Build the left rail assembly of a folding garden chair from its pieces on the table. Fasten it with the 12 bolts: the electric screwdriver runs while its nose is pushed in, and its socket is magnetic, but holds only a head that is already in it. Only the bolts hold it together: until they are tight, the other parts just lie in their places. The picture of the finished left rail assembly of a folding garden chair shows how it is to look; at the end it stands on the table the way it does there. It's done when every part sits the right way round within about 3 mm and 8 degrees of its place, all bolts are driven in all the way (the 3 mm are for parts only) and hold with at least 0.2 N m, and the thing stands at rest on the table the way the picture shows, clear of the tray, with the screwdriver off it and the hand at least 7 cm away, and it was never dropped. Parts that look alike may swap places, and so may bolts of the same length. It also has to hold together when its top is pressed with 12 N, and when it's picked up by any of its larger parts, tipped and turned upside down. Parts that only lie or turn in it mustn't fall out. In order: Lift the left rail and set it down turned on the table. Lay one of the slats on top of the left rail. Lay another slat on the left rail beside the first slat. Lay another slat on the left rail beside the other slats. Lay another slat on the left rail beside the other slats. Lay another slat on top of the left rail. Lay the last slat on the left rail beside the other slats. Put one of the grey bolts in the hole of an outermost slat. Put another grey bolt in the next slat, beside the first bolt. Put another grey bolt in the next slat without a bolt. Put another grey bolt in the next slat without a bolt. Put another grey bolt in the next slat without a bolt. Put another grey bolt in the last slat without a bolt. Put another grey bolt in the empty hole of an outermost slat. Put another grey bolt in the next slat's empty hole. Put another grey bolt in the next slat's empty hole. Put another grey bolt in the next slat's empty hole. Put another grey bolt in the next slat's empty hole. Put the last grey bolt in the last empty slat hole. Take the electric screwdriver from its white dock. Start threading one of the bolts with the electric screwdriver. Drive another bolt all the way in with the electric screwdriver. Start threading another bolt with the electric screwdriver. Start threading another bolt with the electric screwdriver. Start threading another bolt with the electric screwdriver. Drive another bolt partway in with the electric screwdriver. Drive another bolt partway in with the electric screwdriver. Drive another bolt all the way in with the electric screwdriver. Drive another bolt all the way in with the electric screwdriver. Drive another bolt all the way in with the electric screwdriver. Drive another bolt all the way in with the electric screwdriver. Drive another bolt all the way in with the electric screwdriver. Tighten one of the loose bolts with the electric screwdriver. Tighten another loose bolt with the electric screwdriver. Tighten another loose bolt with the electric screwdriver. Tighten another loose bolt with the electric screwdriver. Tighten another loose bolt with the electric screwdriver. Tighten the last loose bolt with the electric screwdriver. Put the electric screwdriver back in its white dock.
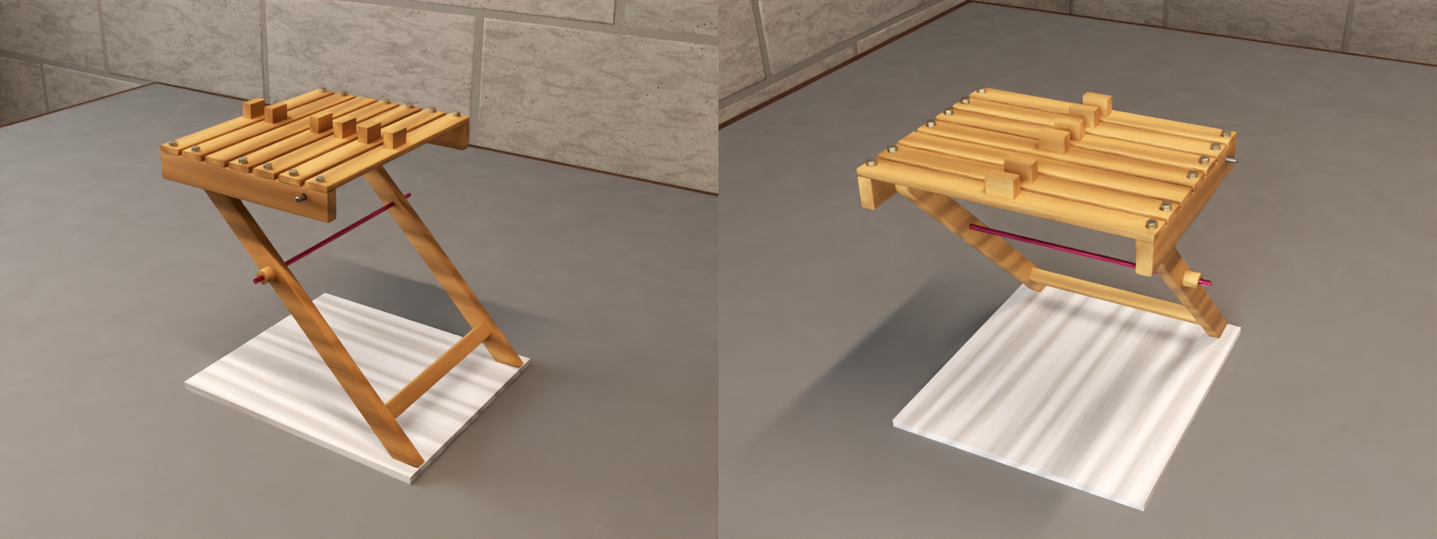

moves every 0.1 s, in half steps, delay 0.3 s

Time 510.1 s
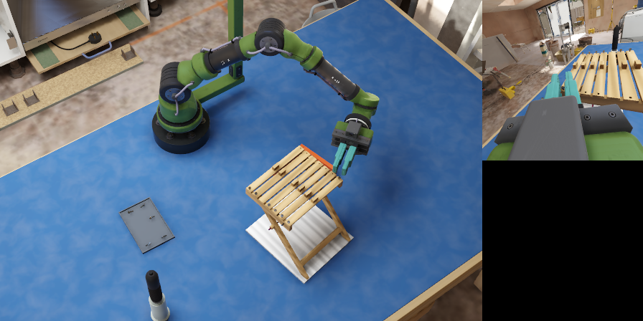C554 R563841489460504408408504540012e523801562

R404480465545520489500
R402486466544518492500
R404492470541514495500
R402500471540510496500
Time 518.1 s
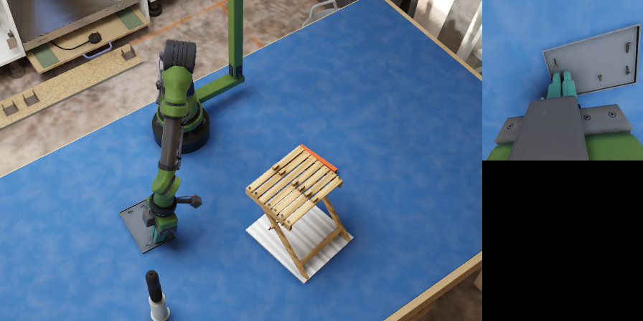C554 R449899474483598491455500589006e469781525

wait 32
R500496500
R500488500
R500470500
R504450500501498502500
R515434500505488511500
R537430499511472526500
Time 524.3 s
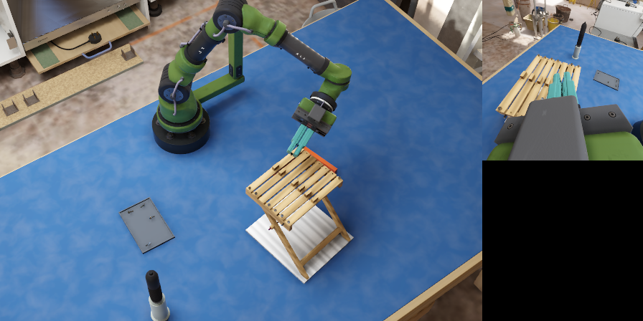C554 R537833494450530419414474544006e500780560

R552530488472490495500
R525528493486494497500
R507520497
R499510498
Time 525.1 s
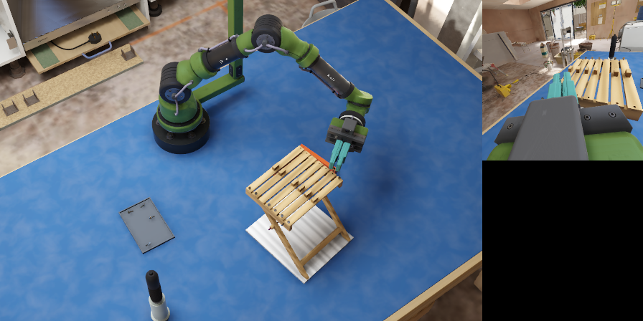C554 R561842491463498407407496537006e521798562

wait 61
R500502500
R500504500
R499508498
R499508498
R500506500
R501504502
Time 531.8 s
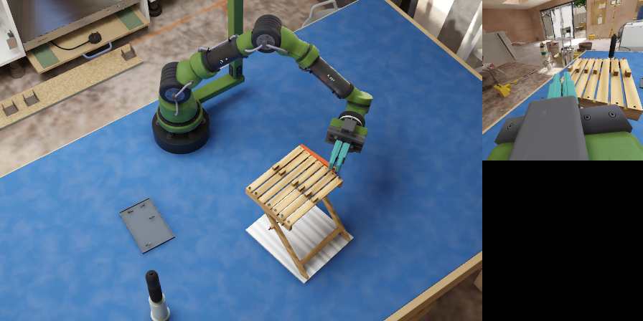C554 R561842490463499407407495537006e521798562

R500504500
hold
R500502500
hold
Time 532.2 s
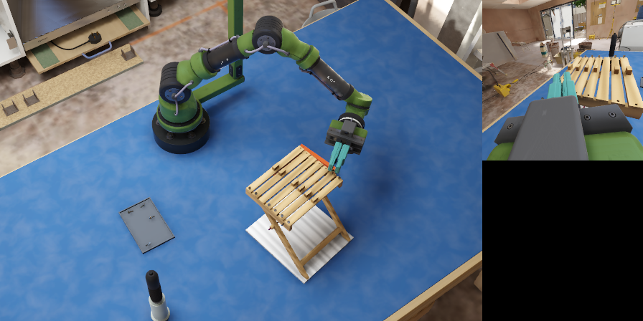C554 R561843490463499407407495537006e522799562

R501502502
R500502500
hold
hold
R500502500
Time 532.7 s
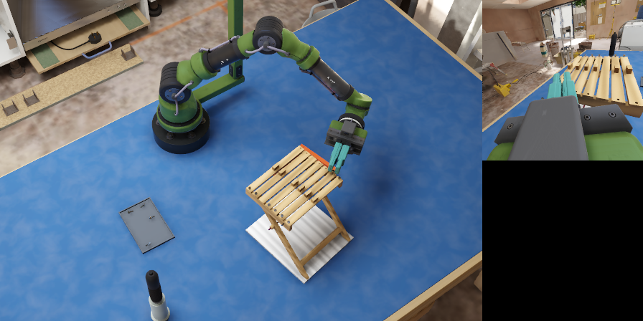C554 R561844490463499407407495537006e522799562

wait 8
R500502500
hold
R500504500
R500504500
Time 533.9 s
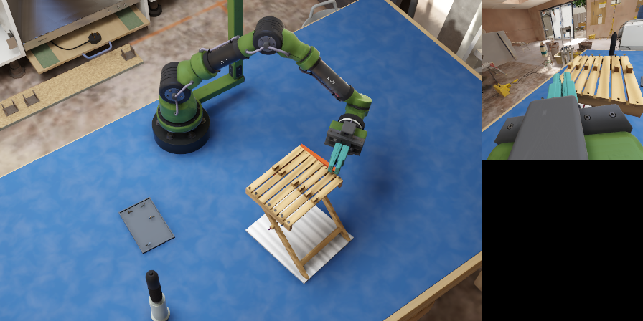C554 R561844490463499407407495537006e522800562

hold
R498502501
hold
R500502500
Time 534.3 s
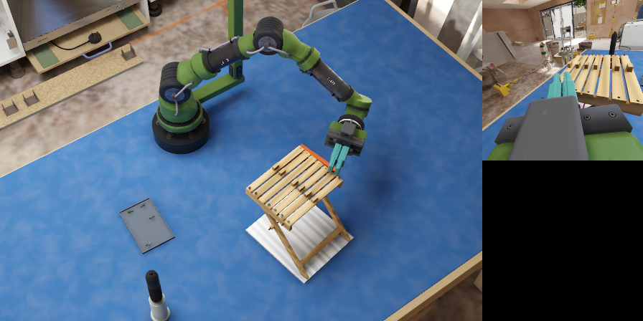C554 R561845490463499407407495537006e522800562

hold
hold
R500502500
hold
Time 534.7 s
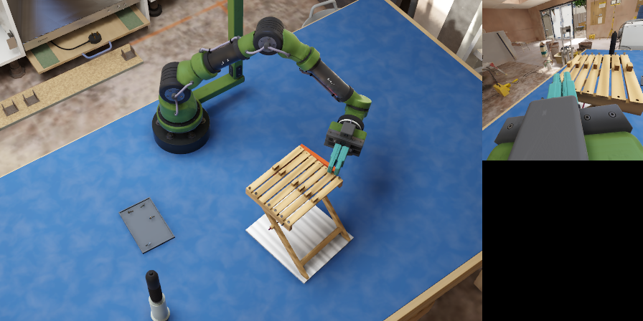C554 R561845490463499407407495537006e522800562

hold
hold
hold
hold
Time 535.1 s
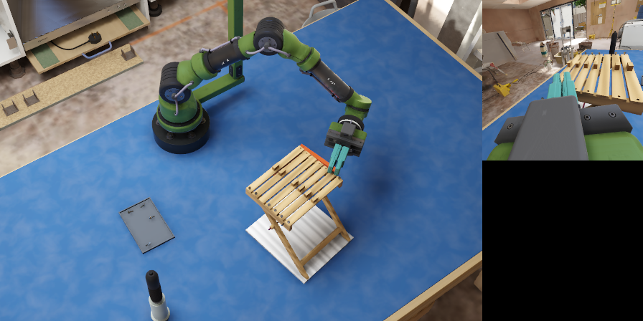C554 R561846490463498407407496537006e522800562

hold
hold
hold
hold
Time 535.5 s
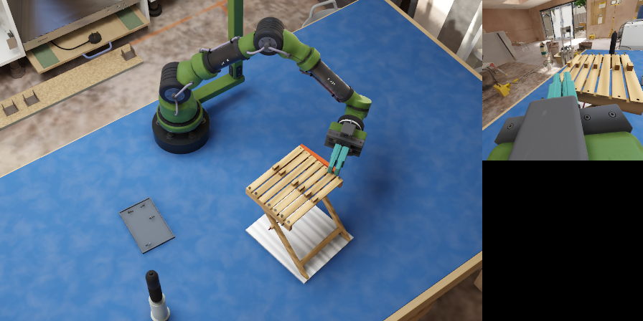C554 R561846490463498407407495537006e522800562

hold
hold
R500502500500500500515
R500502500500500500506
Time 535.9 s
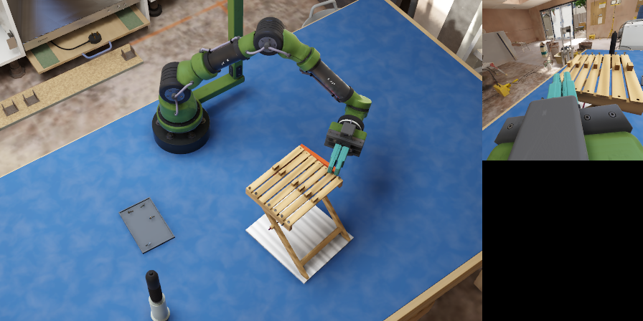C554 R561846490463498407407495537006e522800562

hold
hold
hold
hold
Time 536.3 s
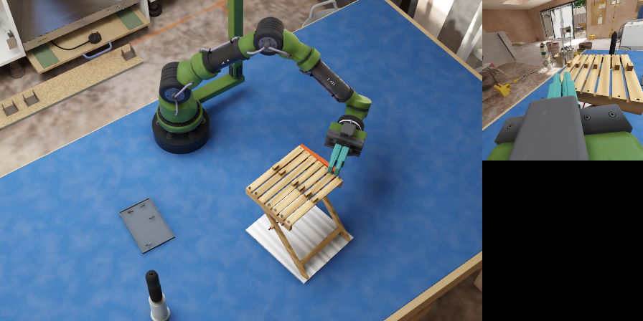C554 R561846490463498407407496537006e522800562

hold
hold
hold
hold
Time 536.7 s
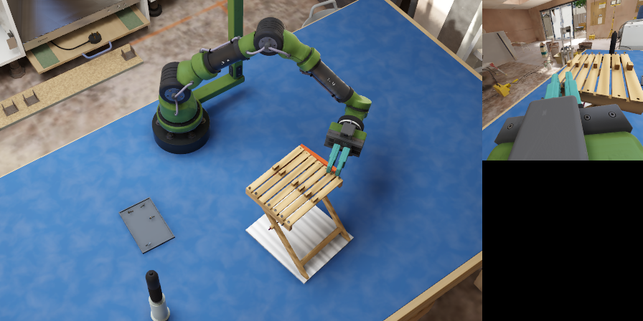C554 R561846490463498407407495537012e522800562

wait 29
R501498502
R501490508
R499480513504502498500
R484466513512510497500
R462456508519518494500
